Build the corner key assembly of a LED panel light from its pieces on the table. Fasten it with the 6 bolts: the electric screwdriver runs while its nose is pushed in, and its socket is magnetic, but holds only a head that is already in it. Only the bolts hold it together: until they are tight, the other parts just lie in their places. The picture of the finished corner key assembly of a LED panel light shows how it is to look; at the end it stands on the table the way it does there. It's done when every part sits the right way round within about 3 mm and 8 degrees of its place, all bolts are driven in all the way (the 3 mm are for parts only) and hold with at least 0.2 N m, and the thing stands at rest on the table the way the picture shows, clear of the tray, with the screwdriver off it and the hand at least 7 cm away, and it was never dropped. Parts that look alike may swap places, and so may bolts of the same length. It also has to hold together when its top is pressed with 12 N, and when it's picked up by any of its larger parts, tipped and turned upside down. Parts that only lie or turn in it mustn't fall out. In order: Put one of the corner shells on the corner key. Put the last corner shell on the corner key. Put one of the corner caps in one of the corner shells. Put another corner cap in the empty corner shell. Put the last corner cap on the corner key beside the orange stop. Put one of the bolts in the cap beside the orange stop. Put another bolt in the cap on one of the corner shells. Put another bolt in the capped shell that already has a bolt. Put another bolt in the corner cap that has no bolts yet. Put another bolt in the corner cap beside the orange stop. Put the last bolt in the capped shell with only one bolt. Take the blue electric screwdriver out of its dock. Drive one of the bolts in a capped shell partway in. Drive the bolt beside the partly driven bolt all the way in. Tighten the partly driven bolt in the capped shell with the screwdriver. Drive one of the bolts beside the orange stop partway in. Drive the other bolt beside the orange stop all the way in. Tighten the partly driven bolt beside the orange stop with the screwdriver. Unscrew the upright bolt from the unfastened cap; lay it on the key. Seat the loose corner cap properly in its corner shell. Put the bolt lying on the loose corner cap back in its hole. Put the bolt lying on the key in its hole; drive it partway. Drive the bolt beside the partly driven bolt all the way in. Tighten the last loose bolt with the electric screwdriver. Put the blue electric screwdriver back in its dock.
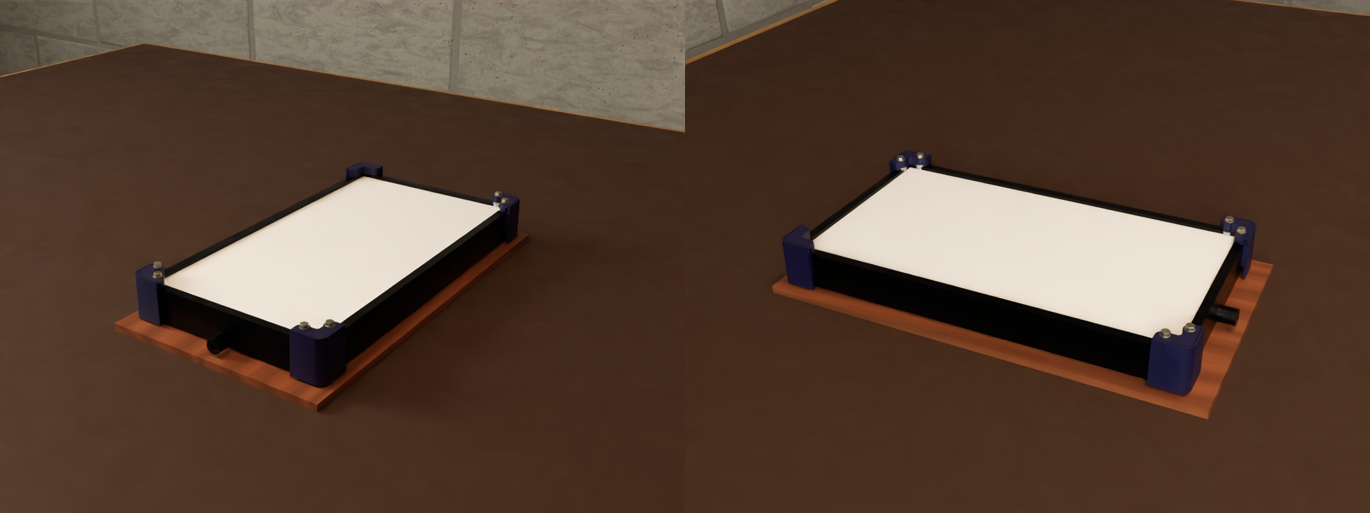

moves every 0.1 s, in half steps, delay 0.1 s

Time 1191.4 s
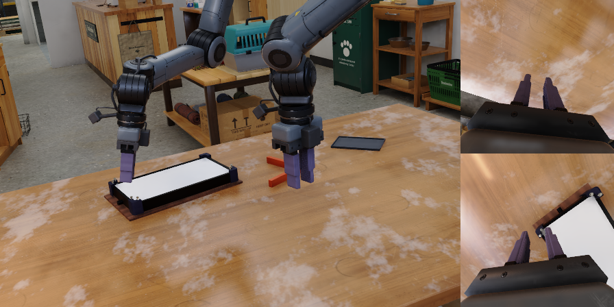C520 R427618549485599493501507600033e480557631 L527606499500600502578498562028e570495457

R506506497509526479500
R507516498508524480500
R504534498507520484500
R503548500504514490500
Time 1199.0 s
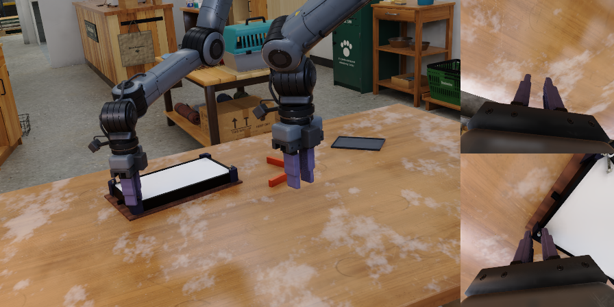C520 R429633549503600502525497597021e477553620 L527606499500600502578498562028e570495457

hold
hold
hold
hold
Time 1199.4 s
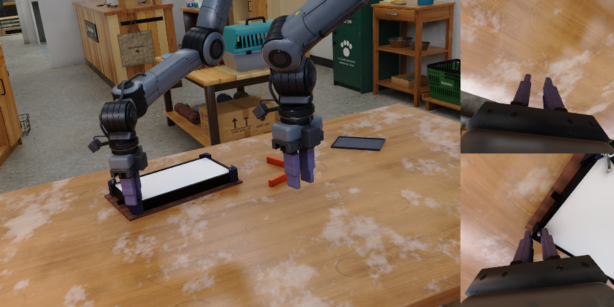C520 R429633549503600502525497597021e477553620 L527606499500600502578498562028e570495457

hold
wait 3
R501500499
hold
hold
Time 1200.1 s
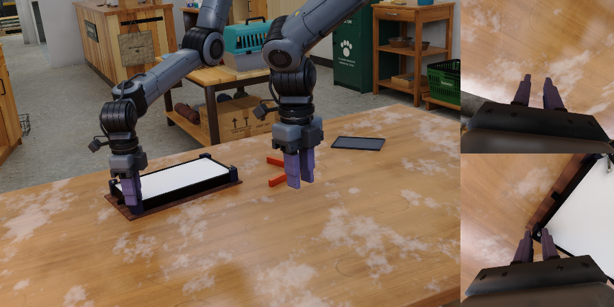C520 R429633549503600502525497597021e477553620 L527606499500600502578498562028e570495457

hold
hold
hold
hold
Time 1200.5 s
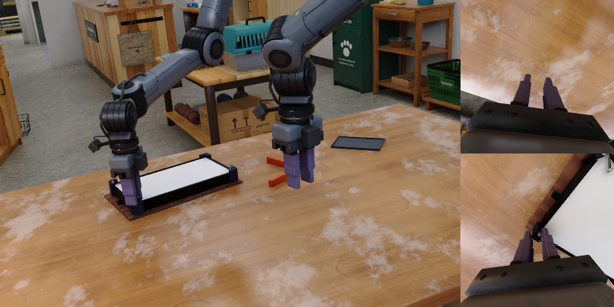C520 R429633548503600502525497597021e477553620 L527606499500600502578498562028e570495457

hold
hold
hold
hold
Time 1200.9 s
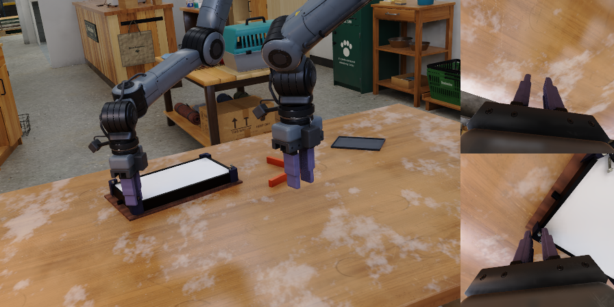C520 R429633548503600502525497597021e477553620 L527606499500600502578498562028e570495457

hold
hold
hold
hold
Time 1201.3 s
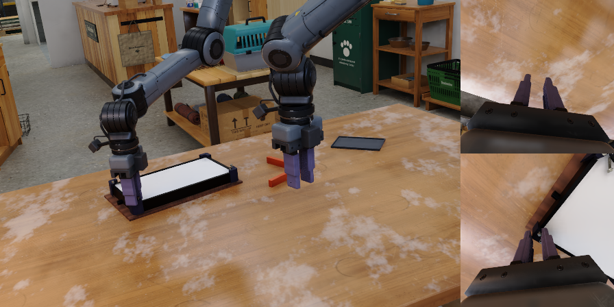C520 R429633548503600502525497597021e477553620 L527606499500600502578498562028e570495457

hold
hold
hold
hold
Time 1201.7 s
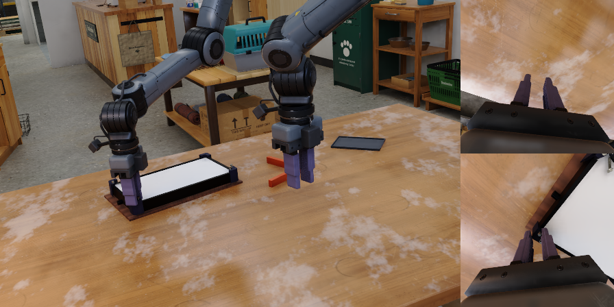C520 R429633548503600502525497597021e477553620 L527606499500600502578498562028e570495457

hold
hold
hold
hold
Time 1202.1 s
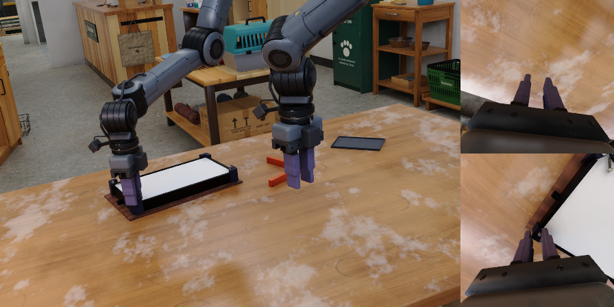C520 R429633548503600502525497597021e477553620 L527606499500600502578498562028e570495457

hold
hold
hold
hold
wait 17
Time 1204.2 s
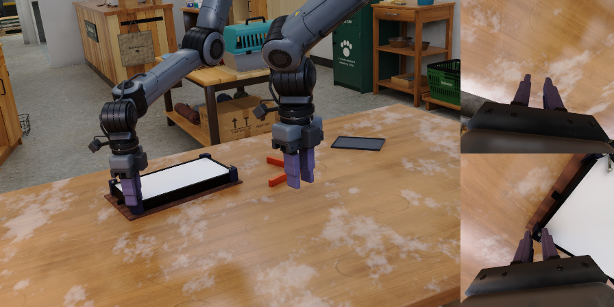C520 R429633548503600502525497597021e477553620 L527606499500600502578498562028e570495457

hold
hold
hold
hold
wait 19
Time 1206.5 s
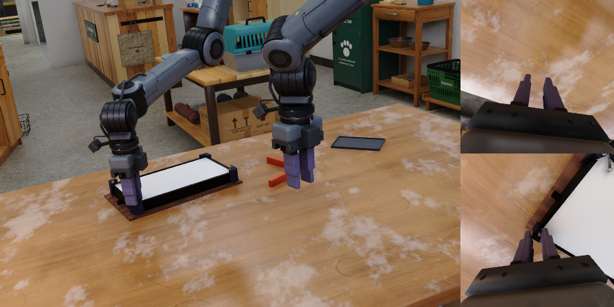C520 R429633548503600502525497597021e477553620 L527606499500600502578498562028e570495457

hold
hold
hold
hold
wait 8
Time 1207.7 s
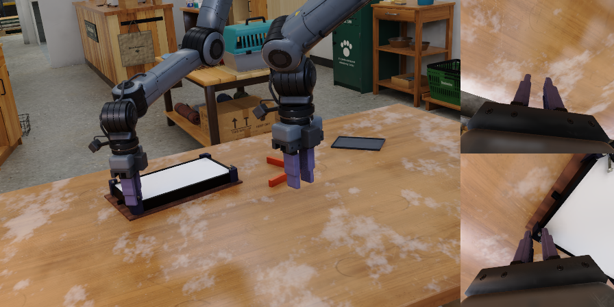C520 R429633548503600502525497597021e477553620 L527606499500600502578498562028e570495457

hold
hold
hold
hold
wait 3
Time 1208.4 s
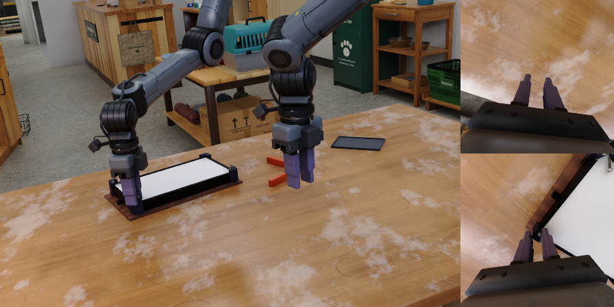C520 R429633548503600502525497597021e477553620 L527606499500600502578498562028e570495457

hold
hold
hold
hold
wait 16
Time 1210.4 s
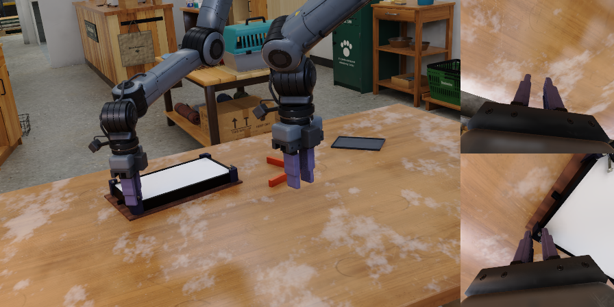C520 R429633548503600502525497597021e477553620 L527606499500600502578498562028e570495457

hold
hold
hold
hold
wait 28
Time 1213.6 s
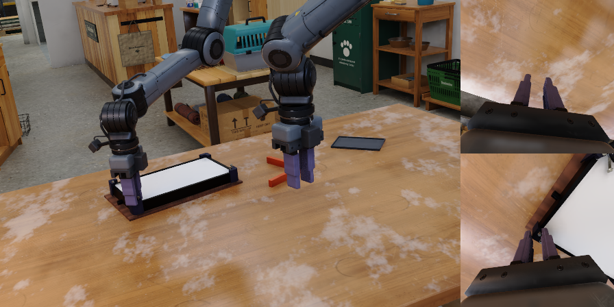C520 R429633548503600502525497597021e477553620 L527606499500600502578498562028e570495457

hold
hold
hold
hold
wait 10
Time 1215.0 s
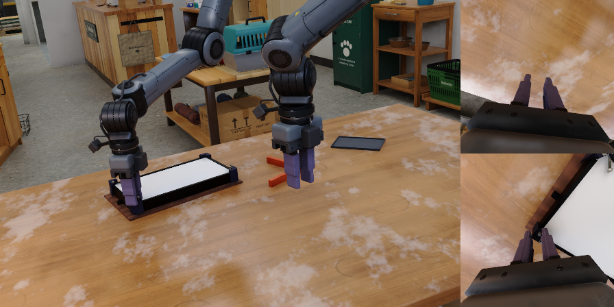C520 R429633548503600502525497597021e477553620 L527606499500600502578498562028e570495457

hold
hold
hold
hold
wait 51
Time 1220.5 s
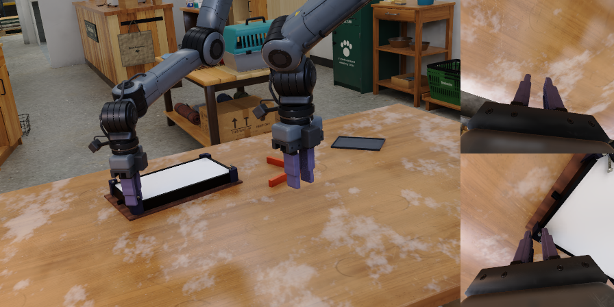C520 R429633548503600502525497597021e477553620 L527606499500600502578498562028e570495457

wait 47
R500500500500500500507
hold
hold
hold
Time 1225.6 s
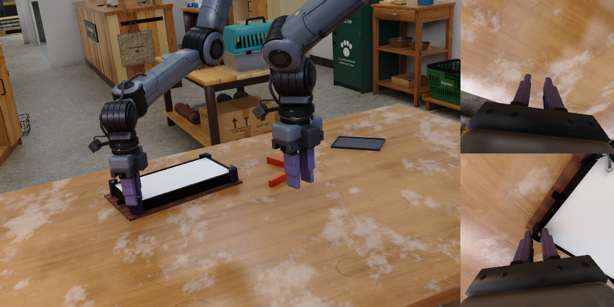C520 R429633548503600502525497597027e477553620 L527606499500600502578498562028e570495457

hold
hold
R500496500
R499484499
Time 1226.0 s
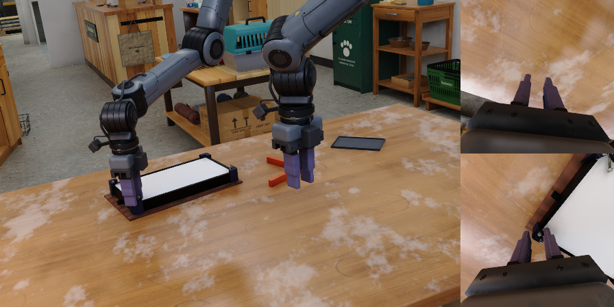C520 R429633548503600502525497597028e477553620 L527606499500600502578498562028e570495457

R497470500500504500500
R493460510500514500500
R489458520500522500505
R485472527501530501500
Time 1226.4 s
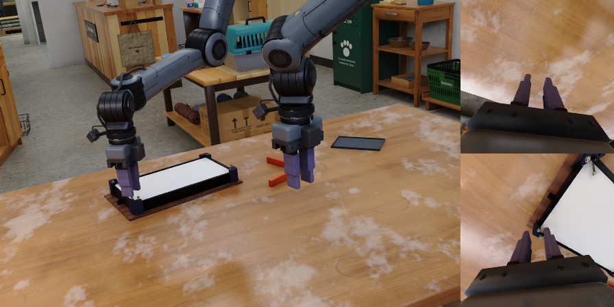C520 R427625550503600501534498594028e480555622 L527606499500600502578498562028e570495457

R485490527501534501500
R485498527500536503500
R485498524500536503497
R485496524499536501500
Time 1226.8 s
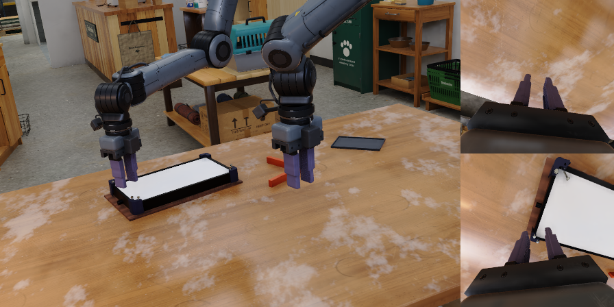C520 R423623556502600501558498581033e482556625 L527606499500600502578498562028e570495457

R482494524499536501500
R484496526500536503507
R484496526500536503500
R485496527500536500500
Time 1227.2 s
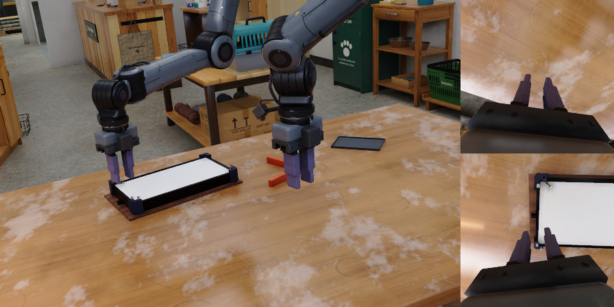C520 R419622562500600500578500562030e484558628 L527606499500600502578498562028e570495457

R484496529500534500500
R484496529500534503500
R482496527500536503500
R484498526499536501500
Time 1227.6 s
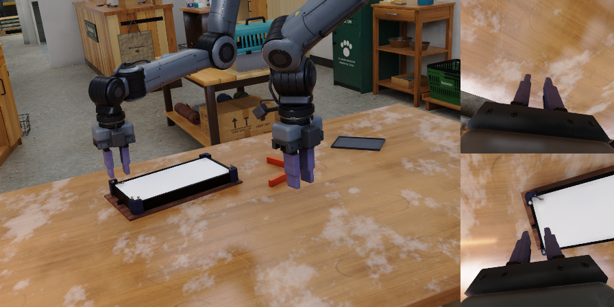C520 R415621569499600500592501539030e485558630 L527606499500600502578498562028e570495457

R484500526499536501500
R484500526499536501500
R482500527499536501500
R482498527499536501500
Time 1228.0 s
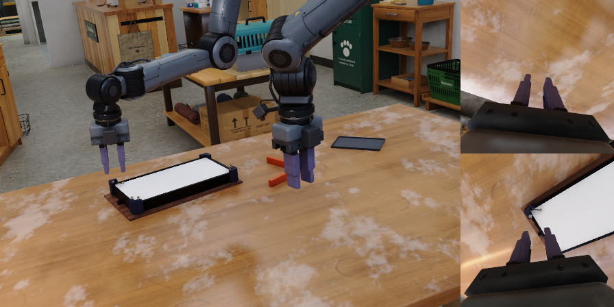C520 R411621575498600499599502511030e486559632 L527606499500600502578498562028e570495457

R485498527499534501500
R486500526500534503500
R485506524500534503500
R486520520499528501500
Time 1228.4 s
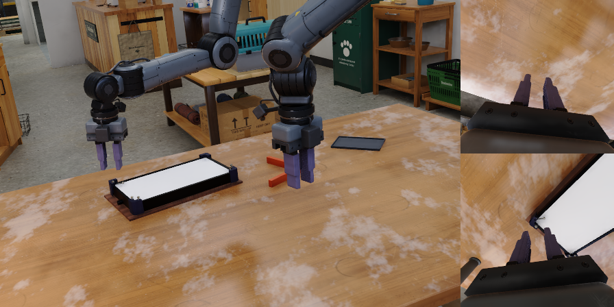C520 R408622581496600499599504485030e486559634 L527606499500600502578498562028e570495457

R490530516499522501500
R496530507
R499526501
R501516499500500500500
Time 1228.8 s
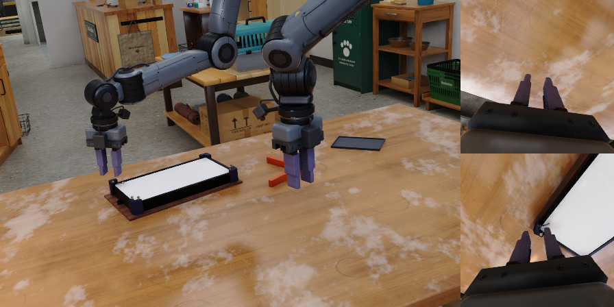C520 R406628583496600499597504475030e485559634 L527606499500600502578498562028e570495457

R501508499e504500493
R501506499
hold
hold
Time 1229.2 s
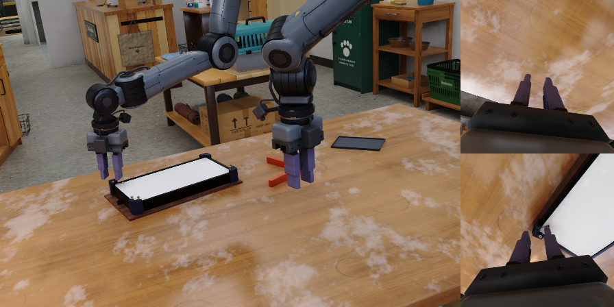C520 R407629583496600499597504475030e486559633 L527606499500600502578498562028e570495457

hold
hold
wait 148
R500504500500500500496
R500510500
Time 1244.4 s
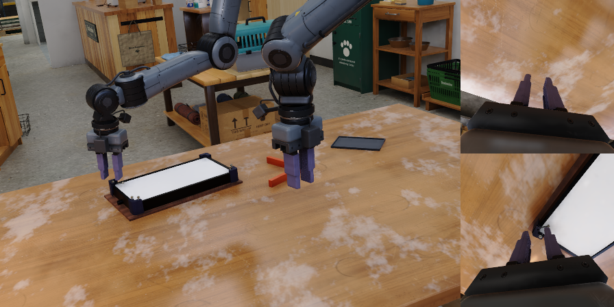C520 R406630583496600499597504475030e485559633 L527606499500600502578498562028e570495457

R500512500
R500508500500500500506
R499504499500500500515
R499504499
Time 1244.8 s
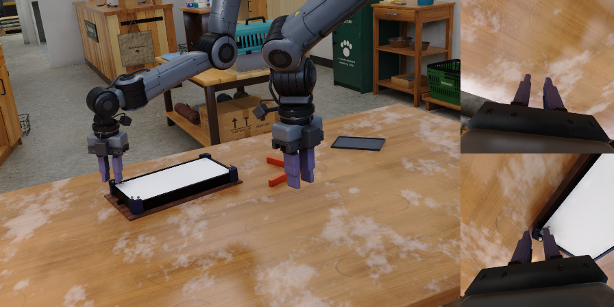C520 R406632583496600499597504475030e485559633 L527606499500600502578498562028e570495457

R499502499500500500496
R500500500500500500497
hold
hold
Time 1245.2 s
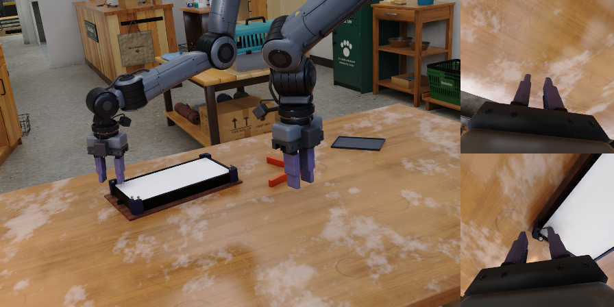C520 R406632583496600499597504475030e485559632 L527606499500600502578498562028e570495457

R501502501500500500497
R500500500500500500497
R500500500500500500497
hold
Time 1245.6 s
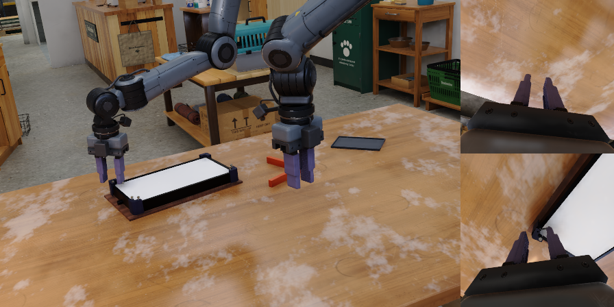C520 R406632583496600499597504475029e485559632 L527606499500600502578498562028e570495457

R500500500500500500497
R500500500500500500497
hold
hold
R500500500500500500497
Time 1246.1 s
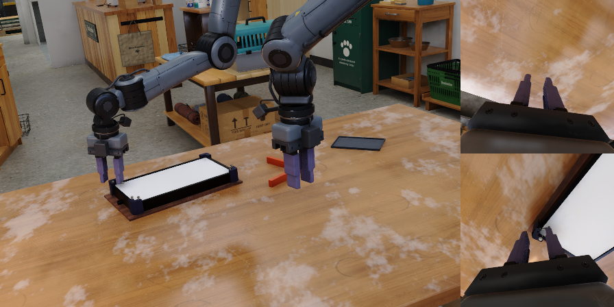C520 R406632583496600499597504475026e485559632 L527606499500600502578498562028e570495457

R500500500500500500497
R500500500500500500497
R500500500500500500497
R500500500500500500497
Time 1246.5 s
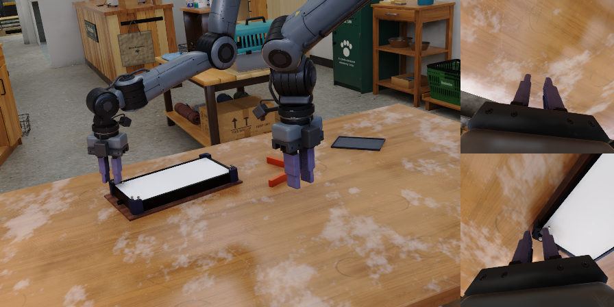C520 R406632583496600499597504475023e485559632 L527606499500600502578498562028e570495457

hold
hold
R500500500500500500497
hold
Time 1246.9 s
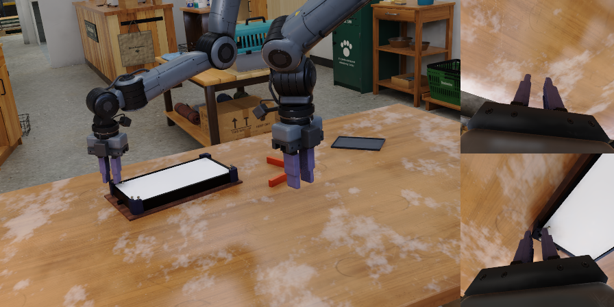C520 R406632583496600499597504475020e485559632 L527606499500600502578498562028e570495457

R500500500500500500497
hold
hold
hold
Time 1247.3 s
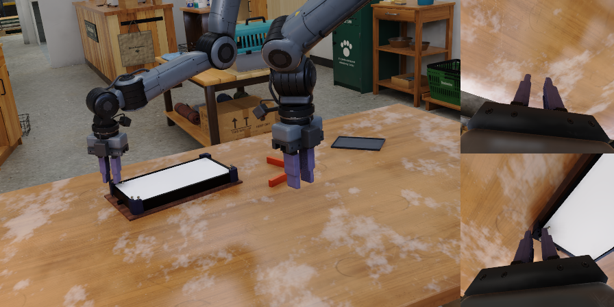C520 R406632583496600499597504475020e485559633 L527606499500600502578498562028e570495457

hold
hold
hold
hold
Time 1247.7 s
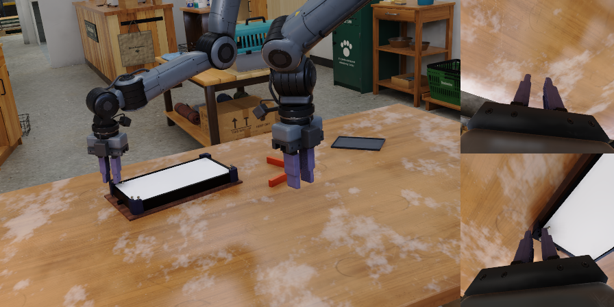C520 R406632583496600499597504475020e485559633 L527606499500600502578498562028e570495457

hold
hold
hold
hold
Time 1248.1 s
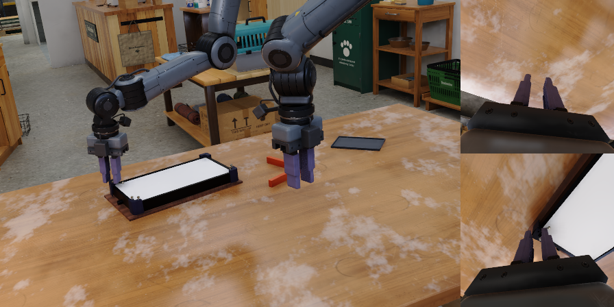C520 R406632583496600499597504475020e485559633 L527606499500600502578498562028e570495457

hold
hold
hold
hold
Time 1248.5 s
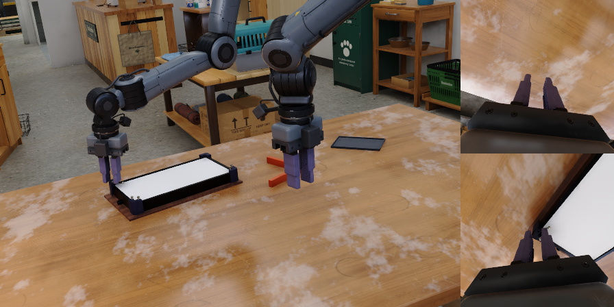C520 R406632583496600499597504475020e485559633 L527606499500600502578498562028e570495457

hold
hold
hold
hold
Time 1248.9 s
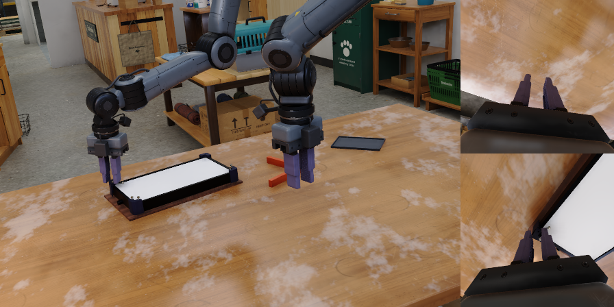C520 R406632583496600499597504475020e485559633 L527606499500600502578498562028e570495457

hold
hold
hold
hold
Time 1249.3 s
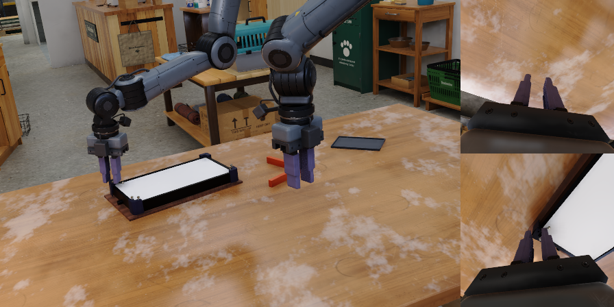C520 R406632583496600499597504475020e485559633 L527606499500600502578498562028e570495457

hold
hold
hold
hold
